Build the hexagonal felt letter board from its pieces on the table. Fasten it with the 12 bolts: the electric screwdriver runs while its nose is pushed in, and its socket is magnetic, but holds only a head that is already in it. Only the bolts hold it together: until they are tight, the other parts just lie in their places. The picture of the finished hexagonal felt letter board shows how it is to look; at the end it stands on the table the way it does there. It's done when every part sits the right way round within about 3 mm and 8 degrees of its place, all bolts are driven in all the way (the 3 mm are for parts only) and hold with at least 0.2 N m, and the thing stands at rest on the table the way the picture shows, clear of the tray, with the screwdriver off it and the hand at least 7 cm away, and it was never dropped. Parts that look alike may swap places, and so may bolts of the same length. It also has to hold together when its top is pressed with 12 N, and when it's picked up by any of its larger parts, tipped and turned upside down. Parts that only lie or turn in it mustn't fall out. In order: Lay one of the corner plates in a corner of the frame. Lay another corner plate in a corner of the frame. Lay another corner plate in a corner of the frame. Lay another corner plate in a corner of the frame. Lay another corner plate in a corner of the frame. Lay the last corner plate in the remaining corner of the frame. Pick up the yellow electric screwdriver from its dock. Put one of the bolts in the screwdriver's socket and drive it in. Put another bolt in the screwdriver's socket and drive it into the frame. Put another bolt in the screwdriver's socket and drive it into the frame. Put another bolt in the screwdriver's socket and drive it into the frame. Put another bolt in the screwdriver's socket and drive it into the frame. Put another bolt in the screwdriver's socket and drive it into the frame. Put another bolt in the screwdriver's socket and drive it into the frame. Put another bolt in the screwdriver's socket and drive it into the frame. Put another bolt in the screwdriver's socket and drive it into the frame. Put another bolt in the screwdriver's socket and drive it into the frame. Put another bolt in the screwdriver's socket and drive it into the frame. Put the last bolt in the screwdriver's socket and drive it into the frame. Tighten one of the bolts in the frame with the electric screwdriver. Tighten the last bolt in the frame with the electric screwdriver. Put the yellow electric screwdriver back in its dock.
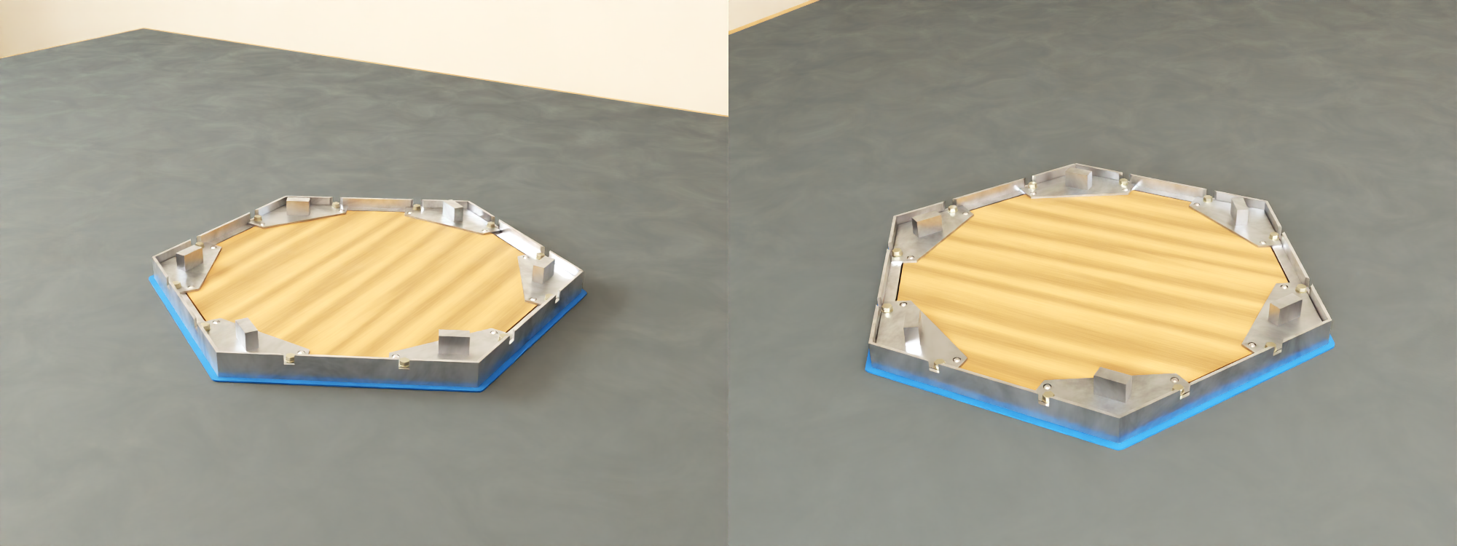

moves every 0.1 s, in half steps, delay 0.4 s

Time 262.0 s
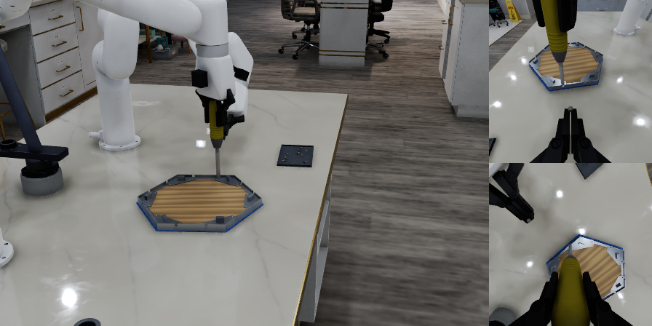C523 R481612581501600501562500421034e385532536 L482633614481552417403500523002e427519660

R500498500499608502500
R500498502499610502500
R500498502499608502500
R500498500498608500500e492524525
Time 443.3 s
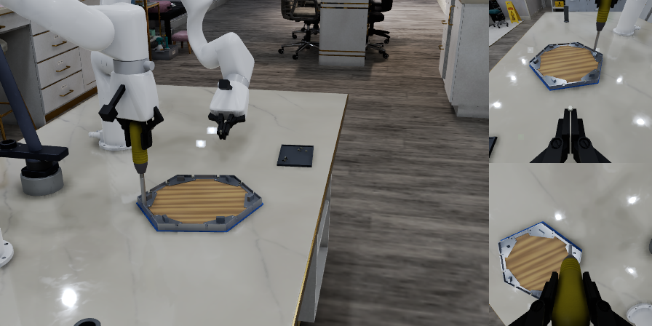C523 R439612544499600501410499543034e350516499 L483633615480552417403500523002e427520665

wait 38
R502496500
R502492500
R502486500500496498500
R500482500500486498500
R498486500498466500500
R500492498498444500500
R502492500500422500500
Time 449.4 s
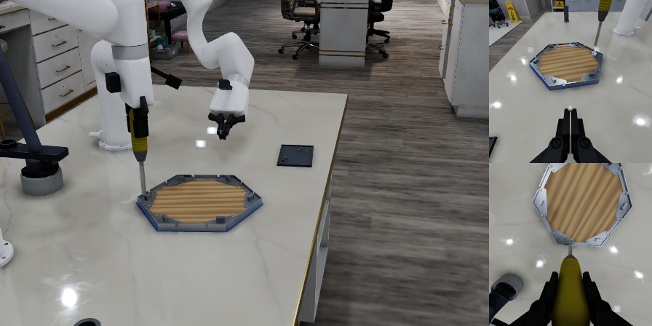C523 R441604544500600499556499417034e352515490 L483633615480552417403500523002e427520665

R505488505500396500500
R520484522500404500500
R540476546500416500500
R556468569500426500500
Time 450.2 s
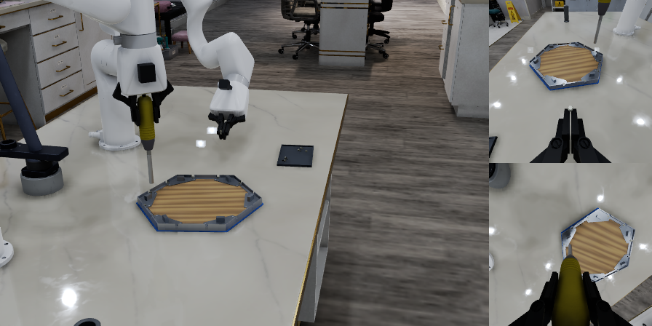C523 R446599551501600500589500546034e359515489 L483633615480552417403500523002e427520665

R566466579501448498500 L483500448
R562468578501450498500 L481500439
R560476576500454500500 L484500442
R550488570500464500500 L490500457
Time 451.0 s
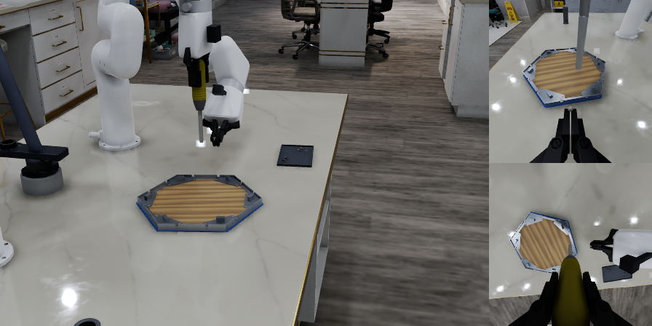C523 R474587586500600500528500596034e394524516 L478633599480552417403500524002e426518660

hold
L500498500
hold
R500498500
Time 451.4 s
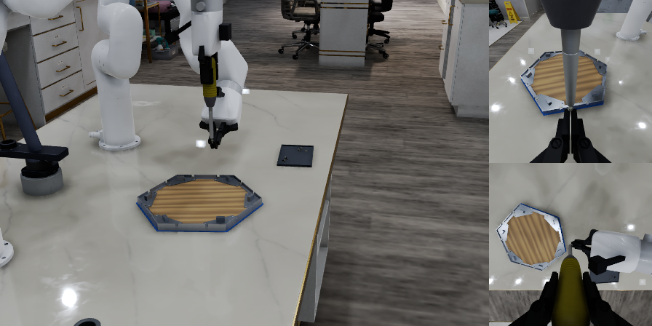C523 R477588593500600500523500597034e398528521 L478633597480552417403500523002e425518659

hold
hold
hold
hold
hold
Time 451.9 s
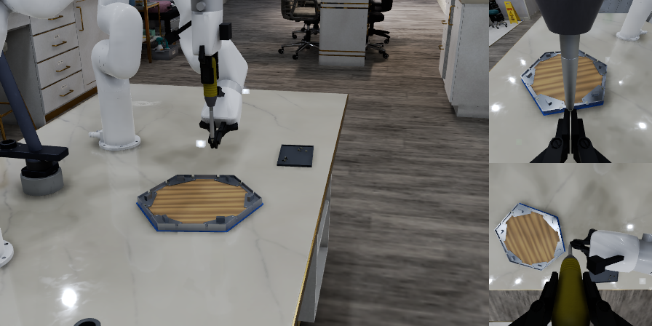C523 R477588593501600500523499597034e398529522 L478633597480552417403500523002e425518659

R498500500
hold
R498502499
R500502498
R502504500
R502502500500518500500
R500502500500558500500
R500500498500590500500
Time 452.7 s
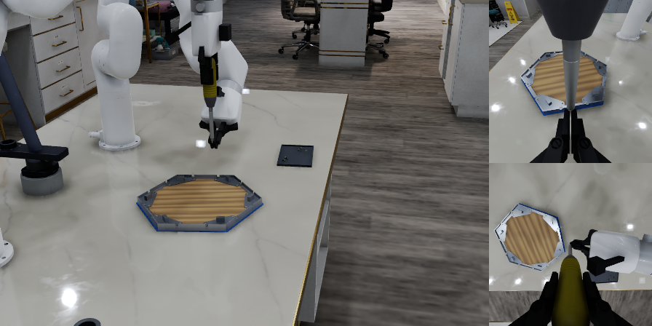C523 R477589593501600500523499597034e398528521 L478633597480552417403500523002e425518659

R500500498500604500500
R498500499500604500500
R498500499500602500500
R500500500498570500500
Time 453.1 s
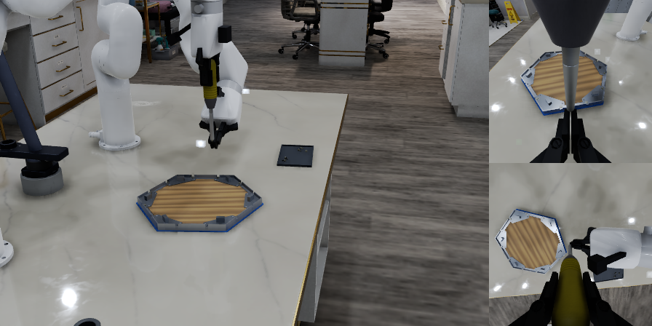C523 R477589593501600501549499587034e397528522 L478633597480552417403500523002e425518659

R502500500498500500500
R502498500500446500500 L500500502
R501496498500428500500
R500496500500424500500
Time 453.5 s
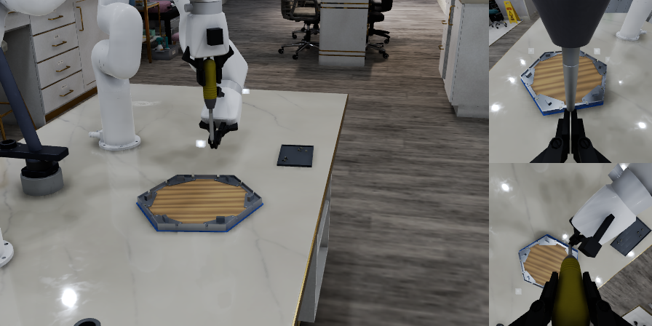C523 R477589593501600500595499530034e396528523 L478633597480552417403500523002e425518659

R500498500498422500500
R500498500498424500500
R500498500498426500500
R500498498500428500500e500500498
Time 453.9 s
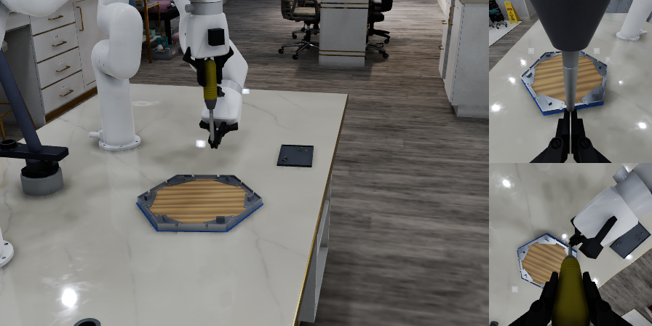C523 R477589593501600501583499556034e397528522 L478633597480552417403500523002e425518659

R500498498500436500500
R500498502502462500500
R500498500500504500500
R500498500500504500500 L500500500
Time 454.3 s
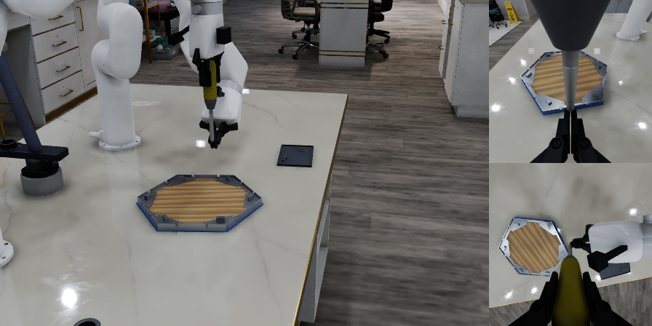C523 R477590593500600500533499594034e398528521 L478633597480552417403500523000e425518659

R500498500500494500500
hold
hold
hold
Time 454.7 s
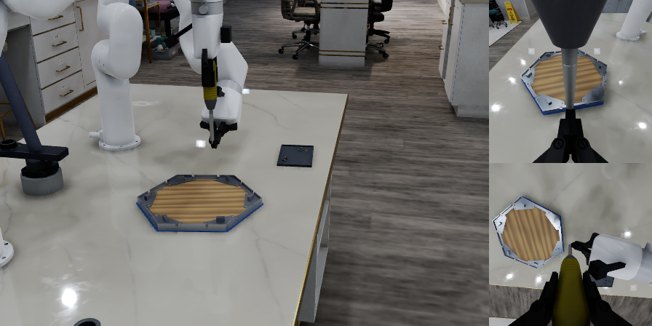C523 R477590593500600501517499599034e398528521 L478633597480552417403500523000e425518659

hold
hold
hold
hold
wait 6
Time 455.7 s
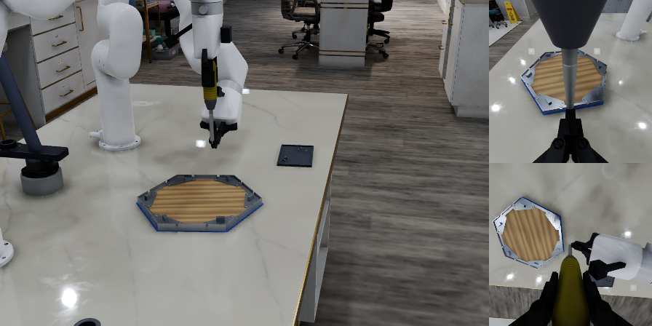C523 R477590593500600501512499599034e398528521 L478633597480552417403500523000e425518659

hold
hold
hold
hold
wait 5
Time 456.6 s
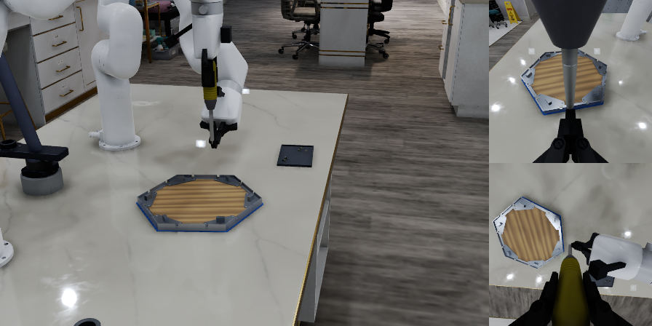C523 R477590593500600501512499599034e398528521 L478633597480552417403500523000e425518659

hold
hold
hold
hold
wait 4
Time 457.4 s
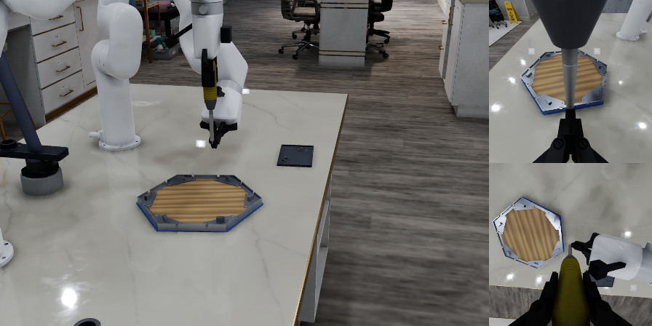C523 R477590593500600501512499599034e398528521 L478633597480552417403500523000e425518659

hold
hold
hold
hold
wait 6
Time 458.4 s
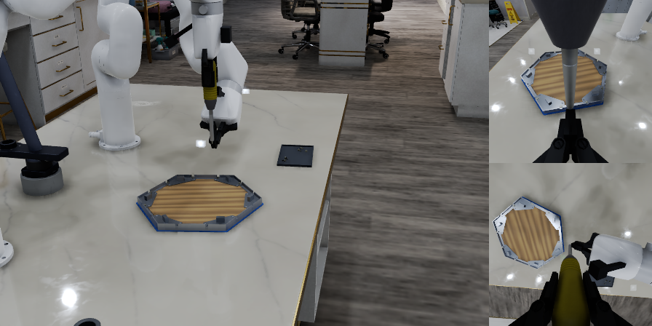C523 R477590593500600501512499599034e398528521 L478633597480552417403500523000e425518659

hold
hold
hold
hold
L500500500500500500514
L500500500500500500512
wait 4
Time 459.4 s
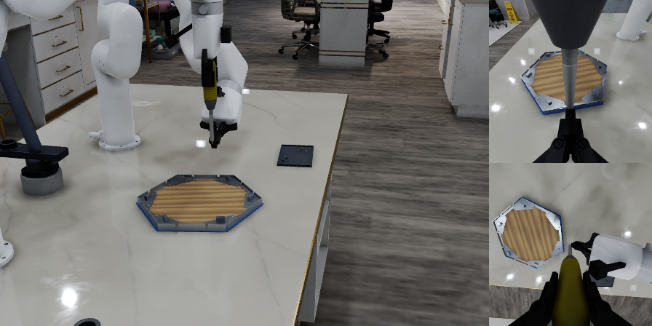C523 R477590593500600501512499599034e398528521 L478633597480552417403500523000e425518659

hold
hold
hold
hold
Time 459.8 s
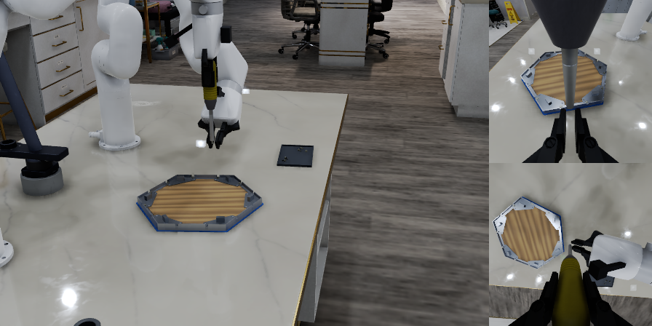C523 R477590593500600501512499599034e398528521 L478633597480552417403500523012e425518659

hold
hold
hold
hold
hold
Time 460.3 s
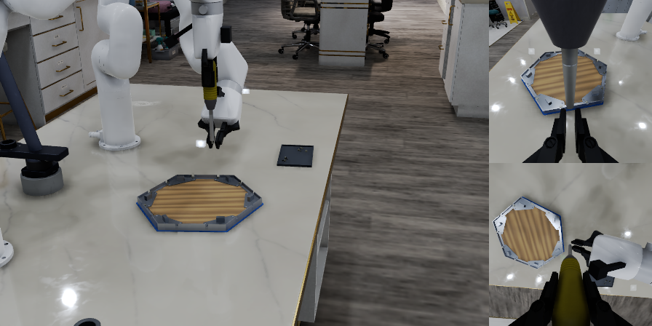C523 R477590593500600501512499599034e398528521 L478633597480552417403500523012e425518659

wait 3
R496494491 L502500510
R493492479 L504500524
R488494458 L514502548500498502500
R479502439 L520502567503496505496
R467508422 L535504576511482522500
R457512416 L544502561523466542500
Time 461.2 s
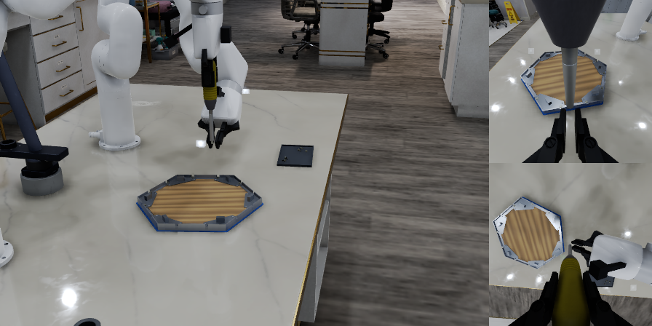C523 R476589591500600500512500599034e397527519 L478633599480552417403500523012e425518660

R453520407 L548502546528452557500
R452522405 L545500524531446558500
R453522400500498500500 L541500515531442560500
R454520402 L540496513531440558500
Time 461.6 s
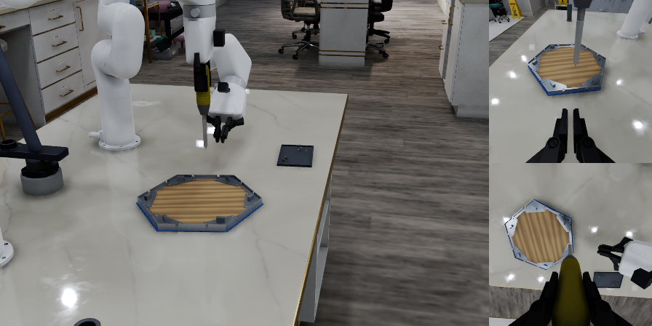C523 R471590578500600501512499599034e386519509 L483634612482554418402488514006e426519663

R454520404 L541498515528438555500
R452518403 L540498511528434555500
R454518412 L539498515525434552500
R458524420 L542498512524432548500
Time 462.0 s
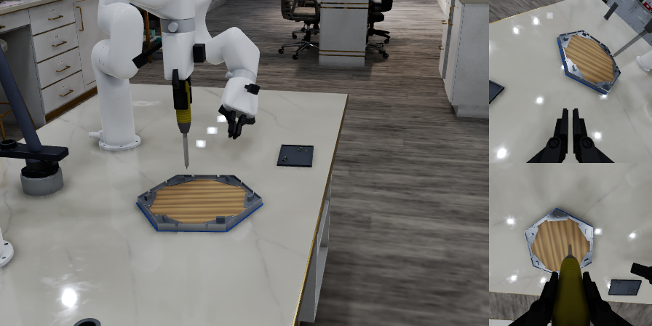C523 R462595560501600501511499599034e375515500 L492634617487564424415453475006e426519662

R467530440 L542500512523430546500
R478534462 L540498511521428544500
R487532481 L540498511521424544500
R496524493 L540500511518422541500
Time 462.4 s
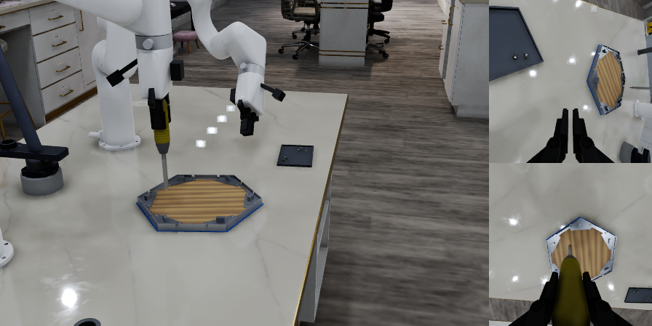C523 R452599540501600501511499599034e360515489 L501633620493574433461436434006e426518660

R500510502 L542500510518420539500
R500502502 L542498512515420536500
L544496512514418532500
R500498500 L543498516513416530500
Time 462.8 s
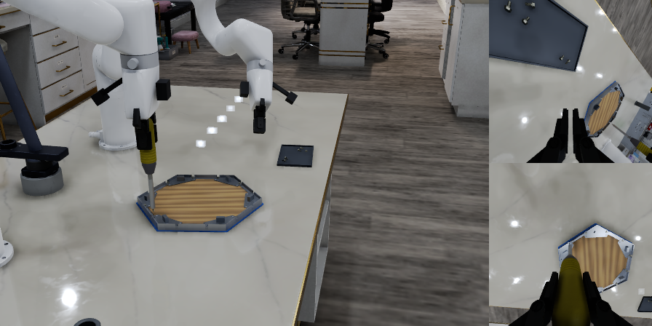C523 R447607530500600501511499599034e355515486 L510633623499582443522445420006e427519658

L541498515511418528500
L539500515508416525500
L541498515508414523500
L540498513507414519500
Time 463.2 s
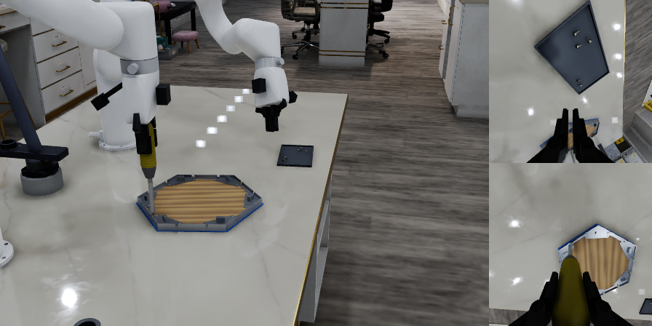C523 R447608531500600501511499599034e355515486 L519633626506589455577467445006e429519657

L543496514504412517500
L542498512503410514500
L545496514502412510500
L540500511500412508500
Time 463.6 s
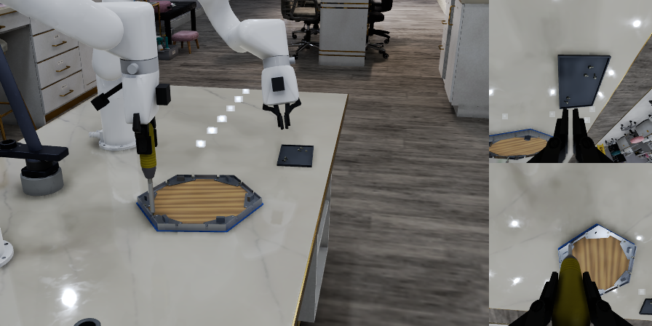C523 R447608530500600501511499599034e355515486 L528633629513594467599486500006e432521655

L537508516498416507500e519510487
L534516512497422503500
L523538511498442500500
L515548503500468498500
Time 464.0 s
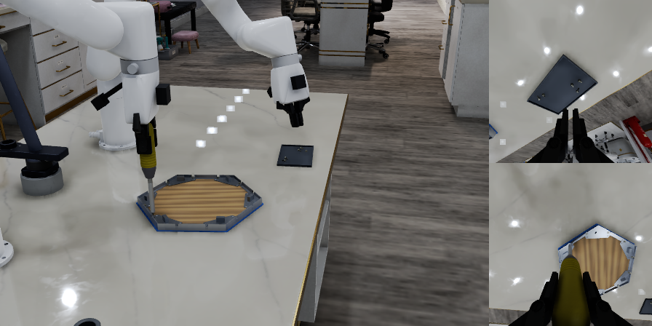C523 R447608530500600501511499599034e355515486 L537632633521596481575497566006e436523651

L505546503500486500500
L500534498500494500500
L500514498
hold
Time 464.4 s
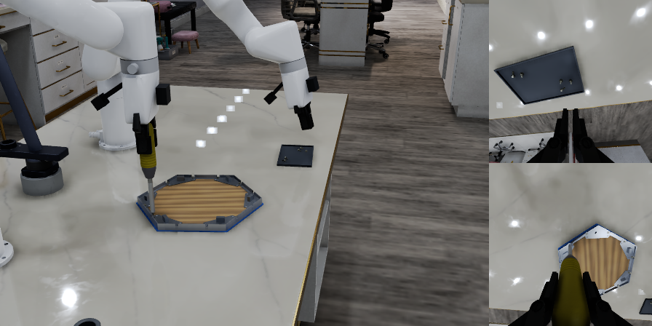C523 R447608530500600501511499599034e355515486 L543636635525596490538500593006e440525648

hold
L500500500
hold
hold
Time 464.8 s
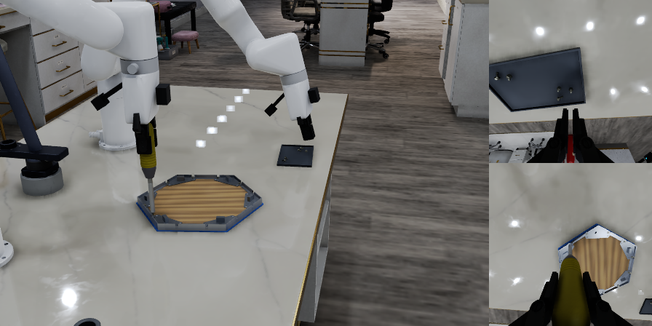C523 R447608530500600501511499599034e355515486 L544643635526596492531500595006e444528647

hold
hold
hold
hold
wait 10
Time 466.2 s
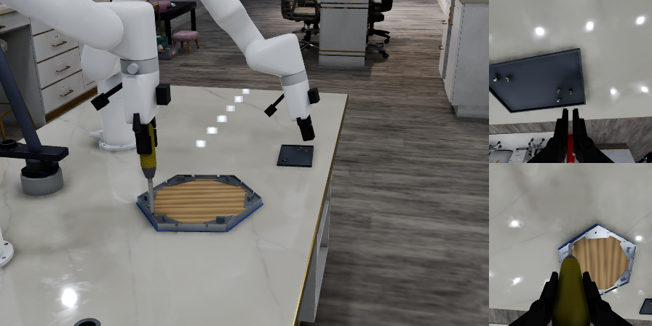C523 R447608530500600501511499599034e355515486 L544643635526596492531499595006e444528647

hold
hold
hold
hold
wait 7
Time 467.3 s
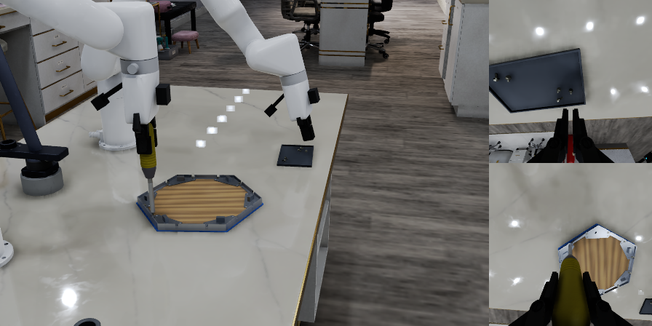C523 R447608530500600501511499599034e355515486 L544643635526596492531499595006e444528647

hold
hold
hold
hold
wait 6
